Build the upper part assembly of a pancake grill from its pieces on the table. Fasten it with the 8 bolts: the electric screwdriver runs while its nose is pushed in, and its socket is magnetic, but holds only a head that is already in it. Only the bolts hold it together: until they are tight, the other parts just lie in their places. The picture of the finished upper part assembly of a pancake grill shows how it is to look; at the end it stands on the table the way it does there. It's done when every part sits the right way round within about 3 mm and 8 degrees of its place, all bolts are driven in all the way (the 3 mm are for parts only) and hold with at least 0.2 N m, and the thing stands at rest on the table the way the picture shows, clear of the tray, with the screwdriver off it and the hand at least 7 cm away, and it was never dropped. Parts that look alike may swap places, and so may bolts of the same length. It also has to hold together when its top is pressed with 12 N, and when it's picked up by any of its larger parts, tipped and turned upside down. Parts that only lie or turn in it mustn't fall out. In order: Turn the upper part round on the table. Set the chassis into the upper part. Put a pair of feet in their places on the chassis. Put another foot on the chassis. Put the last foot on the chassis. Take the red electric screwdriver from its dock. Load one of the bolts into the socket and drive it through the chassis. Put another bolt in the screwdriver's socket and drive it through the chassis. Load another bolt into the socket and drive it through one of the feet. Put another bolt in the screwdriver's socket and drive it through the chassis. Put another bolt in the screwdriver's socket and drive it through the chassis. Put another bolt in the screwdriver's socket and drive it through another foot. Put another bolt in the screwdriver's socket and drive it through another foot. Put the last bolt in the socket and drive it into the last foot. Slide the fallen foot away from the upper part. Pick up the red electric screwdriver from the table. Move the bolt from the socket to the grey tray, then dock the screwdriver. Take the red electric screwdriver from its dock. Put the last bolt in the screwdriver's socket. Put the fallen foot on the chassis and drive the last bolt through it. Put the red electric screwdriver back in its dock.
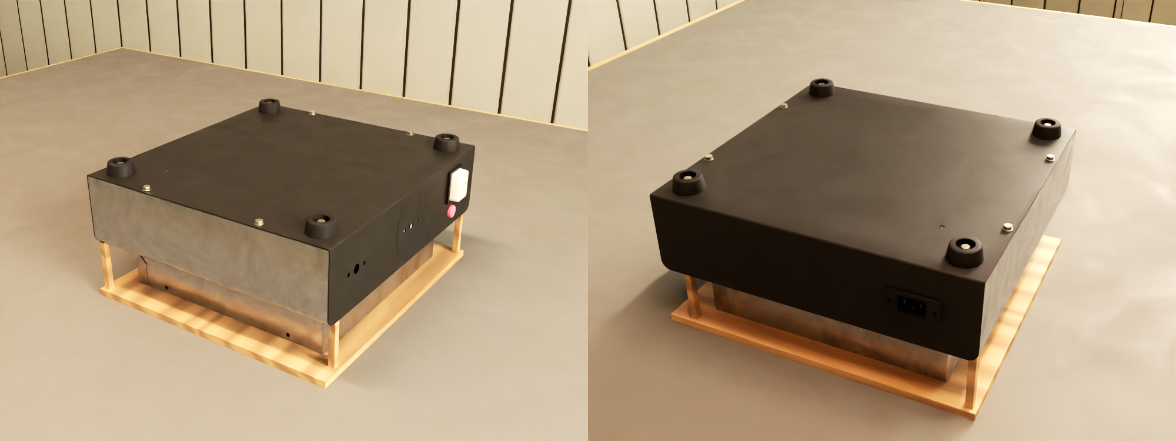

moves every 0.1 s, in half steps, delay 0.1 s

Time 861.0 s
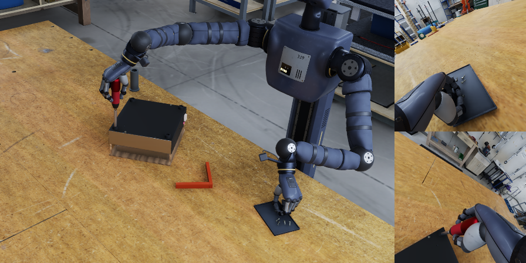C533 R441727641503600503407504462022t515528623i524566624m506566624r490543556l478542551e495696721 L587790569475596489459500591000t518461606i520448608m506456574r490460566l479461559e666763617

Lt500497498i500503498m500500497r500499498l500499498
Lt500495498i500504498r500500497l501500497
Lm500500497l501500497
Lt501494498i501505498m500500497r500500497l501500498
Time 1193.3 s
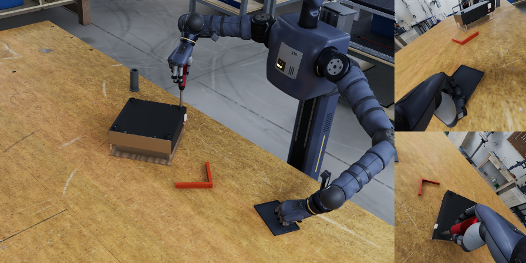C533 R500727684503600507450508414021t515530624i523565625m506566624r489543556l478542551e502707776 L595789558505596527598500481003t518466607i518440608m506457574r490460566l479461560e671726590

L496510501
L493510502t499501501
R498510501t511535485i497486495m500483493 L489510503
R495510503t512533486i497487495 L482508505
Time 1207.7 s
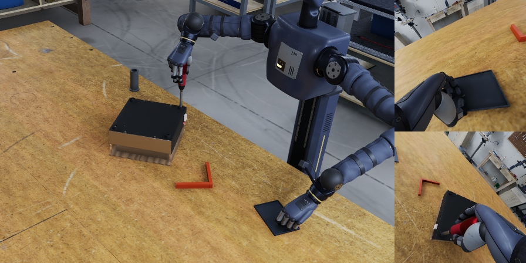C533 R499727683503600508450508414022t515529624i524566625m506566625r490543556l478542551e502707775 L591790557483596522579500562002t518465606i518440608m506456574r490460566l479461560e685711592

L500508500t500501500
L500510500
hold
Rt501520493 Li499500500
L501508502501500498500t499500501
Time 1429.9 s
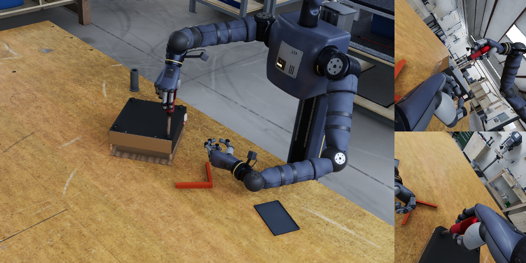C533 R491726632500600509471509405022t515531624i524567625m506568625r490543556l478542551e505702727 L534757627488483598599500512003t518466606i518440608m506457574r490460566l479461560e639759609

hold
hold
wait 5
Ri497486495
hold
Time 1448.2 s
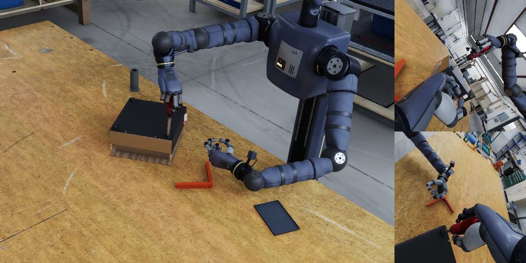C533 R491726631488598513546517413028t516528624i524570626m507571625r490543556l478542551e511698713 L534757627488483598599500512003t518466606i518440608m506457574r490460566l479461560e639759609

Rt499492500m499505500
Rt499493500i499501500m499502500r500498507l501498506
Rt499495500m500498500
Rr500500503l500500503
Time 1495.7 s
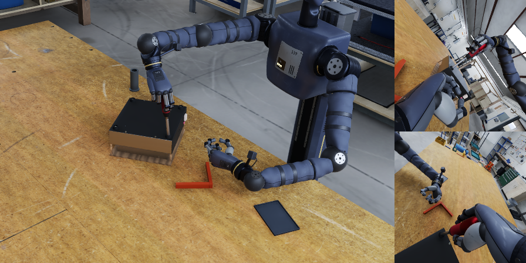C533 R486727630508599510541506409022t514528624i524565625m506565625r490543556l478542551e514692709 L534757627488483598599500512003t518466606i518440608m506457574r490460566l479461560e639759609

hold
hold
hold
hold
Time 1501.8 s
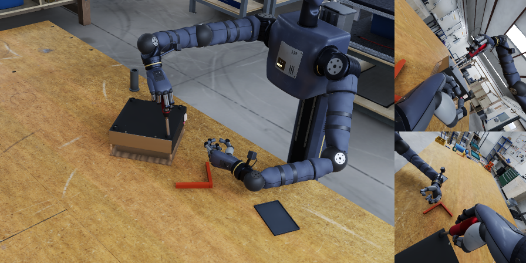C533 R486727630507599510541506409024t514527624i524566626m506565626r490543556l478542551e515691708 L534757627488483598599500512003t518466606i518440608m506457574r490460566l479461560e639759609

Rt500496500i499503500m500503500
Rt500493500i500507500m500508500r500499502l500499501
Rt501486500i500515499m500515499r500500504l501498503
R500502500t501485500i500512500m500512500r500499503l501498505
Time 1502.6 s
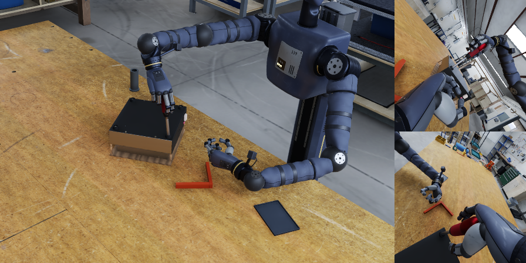C533 R486727630507599511541507409057t515508624i523581626m506581625r490541563l478540555e515691708 L534757627488483598599500512003t518466606i518440608m506457574r490460566l479461560e639759609

R500498500r500500502
R500494500l500500502
R498490499r500499501
R498490499r500499501l500500502
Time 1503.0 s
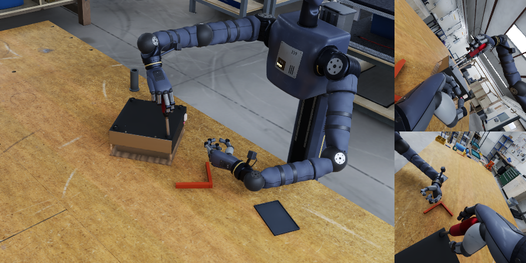C533 R486726630507599511541507409053t515513624i523580626m506581625r490541565l478540558e515691708 L534757627488483598599500512003t518466606i518440608m506457574r490460566l479461560e639759609

R500492500
hold
hold
hold
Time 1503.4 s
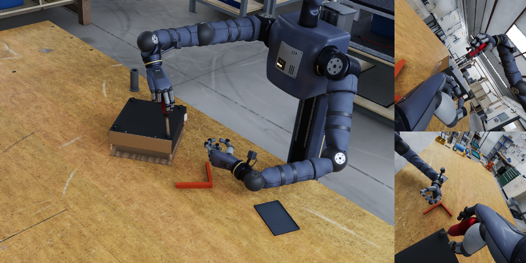C533 R486725630507599511541507409053t515513624i523580626m506581625r490540566l478540559e516690707 L534757627488483598599500512003t518466606i518440608m506457574r490460566l479461560e639759609

R500498500
hold
hold
hold
hold
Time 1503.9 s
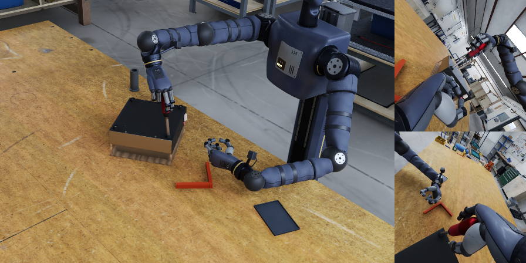C533 R486724630507599511541507409053t515513624i523580626m506581625r490540566l478540559e516689707 L534757627488483598599500512003t518466606i518440608m506457574r490460566l479461560e639759609

hold
hold
hold
hold
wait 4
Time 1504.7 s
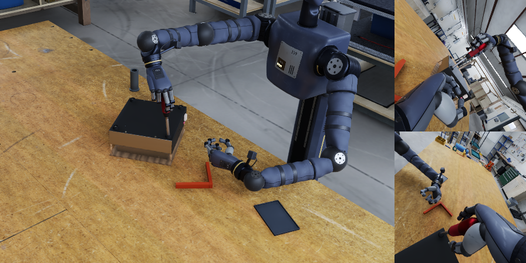C533 R486724630507599511541507409053t515513624i523580626m506581625r490540566l478540559e516689707 L534757627488483598599500512003t518466606i518440608m506457574r490460566l479461560e639759609

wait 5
R498502499499498502500
hold
R498502499499500502500
hold
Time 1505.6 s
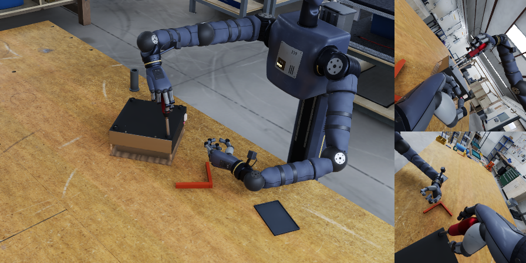C533 R486725630506599511541507409053t515513624i523580626m506581625r490540566l478540559e516689706 L534757627488483598599500512003t518466606i518440608m506457574r490460566l479461560e639759609

hold
hold
hold
hold
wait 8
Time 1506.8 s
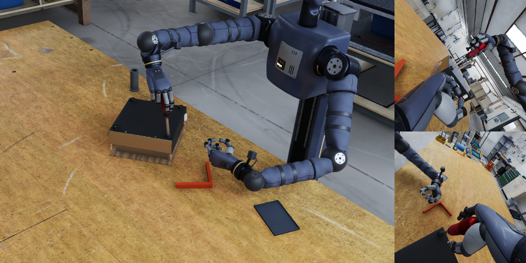C533 R485725630506599511541507409053t515513624i523580626m506581625r490540566l478540559e516690707 L534757627488483598599500512003t518466606i518440608m506457574r490460566l479461560e639759609

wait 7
R500498500500502500500
R500498500500508500500
R499500502502514501500
R501502502502520501500
R499500502502528501500
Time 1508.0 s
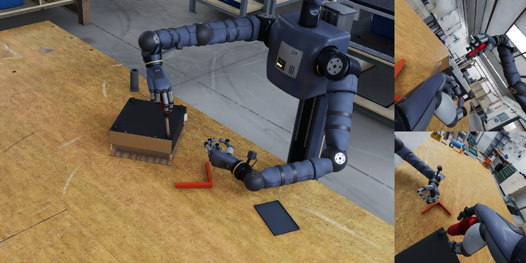C533 R485725630506599511534508406053t515513624i523580626m506581625r490540566l478540559e514691709 L534757627488483598599500512003t518466606i518440608m506457574r490460566l479461560e639759609

R499500502502534501500e476504541
R499500502504536501500 Le498500499
R499498502504536501500e483498533
R501496502502536501500
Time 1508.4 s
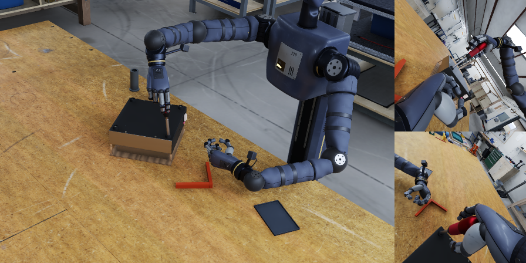C533 R485725630508599512510511401053t515513624i523580626m506581625r490540566l478540559e509692718 L534756627488483598599500512003t518466606i518440608m506457574r490460566l479461560e639760609

R501504504504538501500
R499502502504538501500
R500500500504536501500
R500498500504536501500
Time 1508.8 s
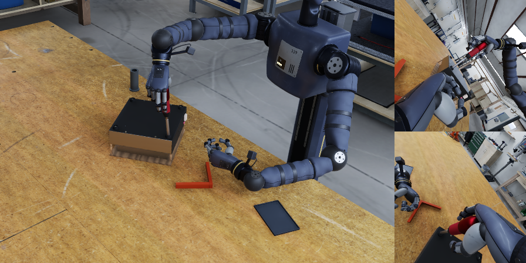C533 R485725631510599511482513402053t515513624i523580626m506581625r490540566l478540559e506692723 L534757627488483598599500512003t518466606i518440608m506457574r490460566l479461560e639759610

R500498500504538501500
R500498500504538501500
R499498502504536501500e501480502
R502500501504536501500
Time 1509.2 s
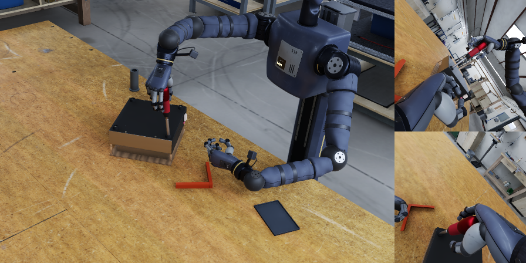C533 R485725631513599511456515411053t515513624i523580626m506581625r490540566l478540559e506690724 L534757627488483598599500512003t518466606i518440608m506457574r490460566l479461560e639759610

R502498501504536501500
R502498501504536501500
R502500501504536501500
R502500501504538501500
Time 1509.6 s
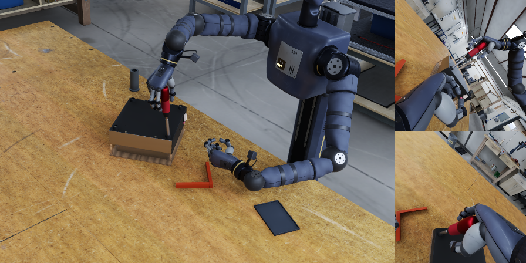C533 R486725631515598510434517427053t515513624i523580626m506581625r490540566l478540559e507686724 L534757627488483598599500512003t518466606i518440608m506457574r490460566l479461560e639759609

R502500501506538502500
R500500500506536502500
R500498500504536501500
R501500502504536501500
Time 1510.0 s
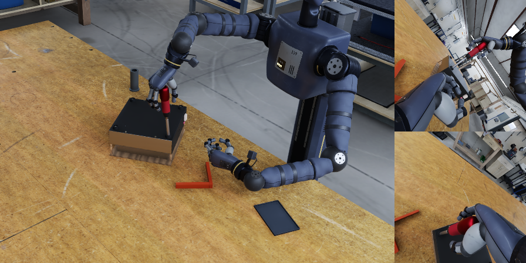C533 R486725631516598508416518448053t515513624i523580626m506581625r490540566l478540559e509684720 L534757627488483598599500512003t518466606i518440608m506457574r490460566l479461560e639759609

R501500502504536501500e515486477
R502500501504536501500
R502498501504536501500
R500500500506538502500
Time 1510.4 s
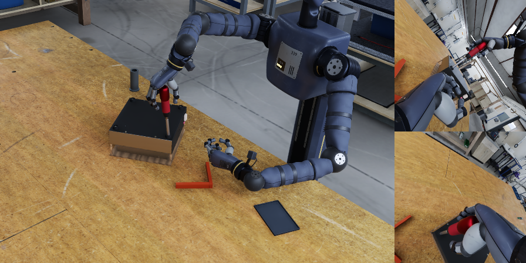C533 R486725631517598506405518473053t515513624i523580626m506581625r490540566l478540559e511682716 L534757627488483598599500512003t518466606i518440608m506457574r490460566l479461560e639760609

R500500500506538500500
R502500501504536501500
R502498499504536501500
R502498501504536501500
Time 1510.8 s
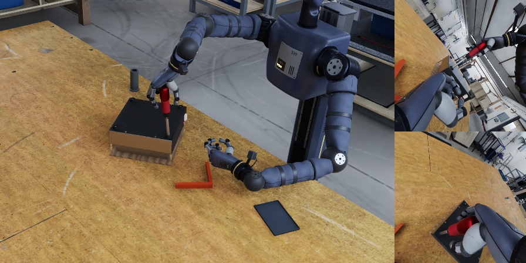C533 R486725631518598504402518501053t515513624i523580626m506581625r490540566l478540559e516681709 L534757627488483598599500512003t518466606i518440608m506457574r490460566l479461560e639760609

R502498501504536501500
R502500501504534501500
R502502501504530501500
R500502500504522501500
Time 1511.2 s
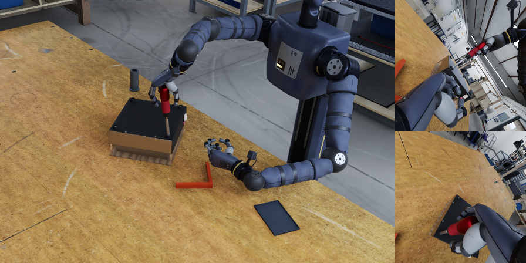C533 R487724631519598502405518527053t515513624i523580626m506581625r490540566l478540559e521682702 L534757627488483598599500512003t518466606i518440608m506457574r490460566l479461560e639760609

R500500500502516501500
R500500500502508501500
hold
hold
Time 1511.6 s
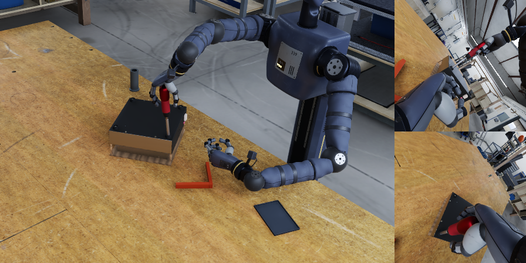C533 R487724631518598502408517536053t515513624i523580626m506581625r490540566l478540559e525682698 L534757627488483598599500512003t518466606i518440608m506457574r490460566l479461560e639760609

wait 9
R500500500
R500502500
R499506498
R499508498
R499508498
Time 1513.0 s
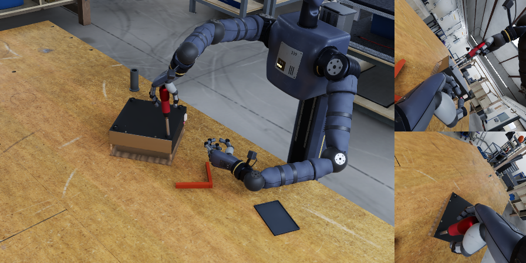C533 R486725631518598502408516536053t515513624i523580626m506581625r490540566l478540559e526683697 L534757627488483598599500512003t518466606i518440608m506457574r490460566l479461560e639760609

R501506498
R501504498
R501502498
hold
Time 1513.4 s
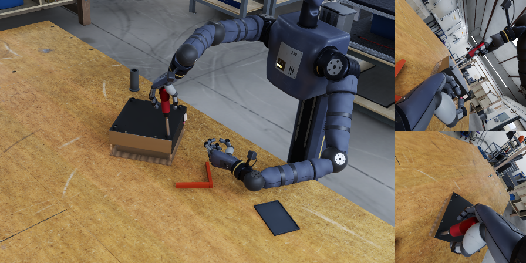C533 R486726630518598502408516536053t515513624i523580626m506581625r490540566l478540559e526684697 L534757627488483598599500512003t518466606i518440608m506457574r490460566l479461560e639760609

hold
Ri500495500m500495500
hold
Ri500495500m500495500
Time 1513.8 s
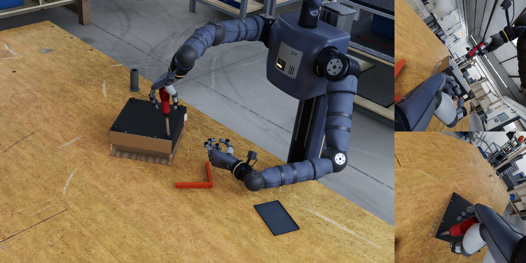C533 R486727630518598502408516536050t515513624i523578626m506578625r490540566l478540559e526684697 L534757627488483598599500512003t518466606i518440608m506457574r490460566l479461560e639760609

Ri500495500m500495500
Rt500504500i500498500m500499500
Rt500511499i500496499m500497499r500500498l501500499
Rt501519497i499493498m500494497r500500497l501500497
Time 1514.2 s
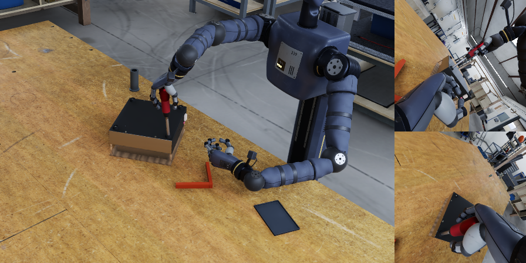C533 R486727630518598502408516536044t515515624i523573626m506574625r490540566l478540559e526684697 L534757627488483598599500512003t518466606i518440608m506457574r490460566l479461560e639760609

Rt501521496i499491498m500491497r500500497
Rm500494498r500500497l500500497
Ri500493499m500494499r500500497l500500498
Rt500505500i500495500m500497501r500500497l500500498
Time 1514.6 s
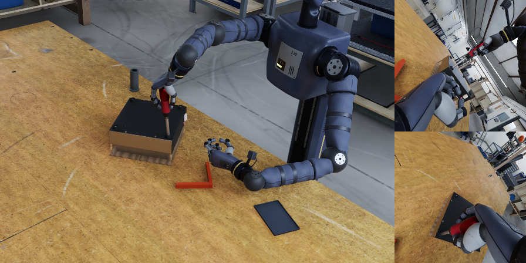C533 R486727630518598502408517536024t516528622i523567624m506567623r490540562l479540556e526684697 L534757627488483598599500512003t518466606i518440608m506457574r490460566l479461560e639760609

Rt500502500i500497500m500498501r500500497l500501498
Rt500500501i500499500m500500501l500501498
Rt500498500m500501500r500501498l500501498
Rt500501500r500502499l500500499
Rt501509498i500495499m500497499
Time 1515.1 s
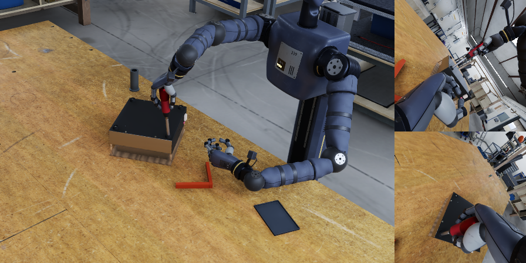C533 R486727630518598502408516536026t516526623i523567625m506567624r490541558l479541553e526684697 L534757627488483598599500512003t518466606i518440608m506457574r490460566l479461560e639760609

Rt502518495i499492498m500492498
Rr499501499l500501499
Rt501518494i499489497m500490497r499501498
Rt501518495
Rl500500499
Rr500501499
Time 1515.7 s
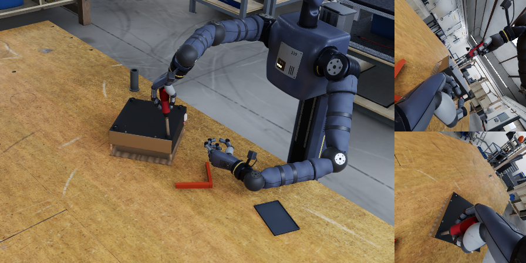C533 R486727630518598502408516536022t516528623i524565625m506565624r490542557l478542552e526684697 L534757627488483598599500512003t518466606i518440608m506457574r490460566l479461560e639760609

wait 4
Rt502519494
hold
hold
hold
Ri498489497
R501500498498492499500e492492508
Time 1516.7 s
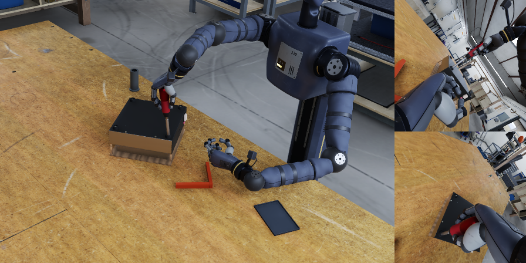C533 R486727630518598502408516536022t516528623i524565625m506565624r490543556l478541551e526684697 L534757627488483598599500512003t518466606i518440608m506457574r490460566l479461560e639760609

R501500496498478499500
R503500497500468500500
R503500497500464500500m499491497
R504500495499462498500
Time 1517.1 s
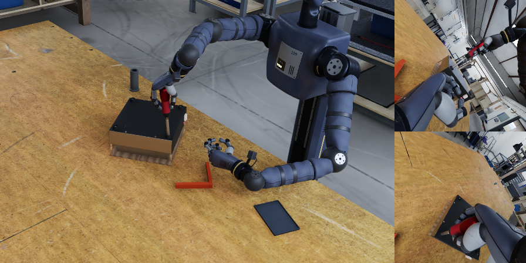C533 R487727630517598506403516520022t516528623i524566625m506565624r490543556l478541551e523682700 L534757627488483598599500512003t518466606i518440608m506457574r490460566l479461560e639760609

R504498495499462498500
R503498497500464500500
R503498497500464500500
R503498497498462499500
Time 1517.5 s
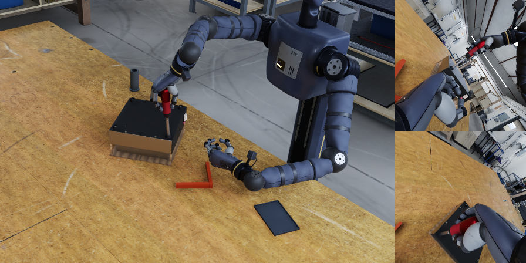C533 R487726629515598511402516493022t517528623i524566625m505565624r490543556l478541551e519682705 L534757627488483598599500512003t518466606i518440608m506457574r490460566l479461560e639760609

R503500497498462499500
R505498497499464498500e483496522
R505498497501464498500m501492498
R505498497500462500500
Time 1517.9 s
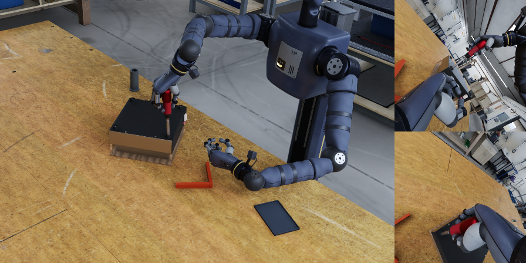C533 R488726628513598514407517466022t517528623i524566625m505565624r490543556l478541551e515682710 L534756627488483598599500512003t518466606i518440608m506457574r490460566l479461560e639760609

R507498498500462500500
R506498500498464499500
R506498500498464499500
R506498500499464498500
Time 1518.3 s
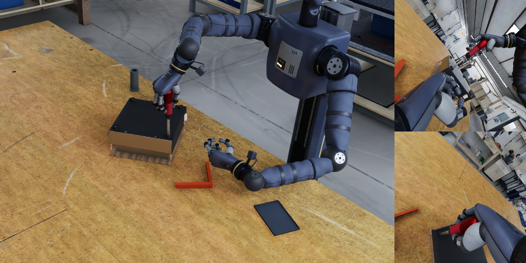C533 R489726628508598517420516442022t517528623i524565625m507565625r490543556l478541551e512683714 L534757627488483598599500512003t518466606i518440608m506457574r490460566l479461560e639759609

R506498500501464498500
R506498502501464498500e491502516
R506498502500462500500m499492497
R506498502500462500500
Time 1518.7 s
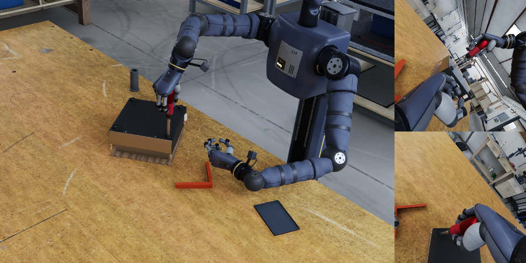C533 R489726628503598519439517422022t517528623i524566625m507565625r490543556l478541551e510684717 L534757627488483598599500512003t518466606i518440608m506457574r490460566l479461560e639759609

R506498502501464498500
R504498501501464498500
R506498502501464498500
R505498504500464500500t500519494
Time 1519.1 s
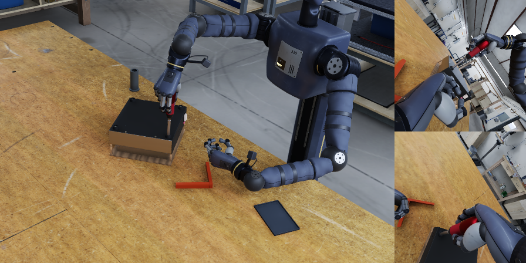C533 R490726628498598519463517409022t517528623i524566625m506565625r490543556l478541551e509686719 L534757627488483598599500512003t518466606i518440608m506457574r490460566l479461560e639759609

R505498504500462500500
R505498504500462500500
R505498504501464498500
R505498505501464498500e500502500
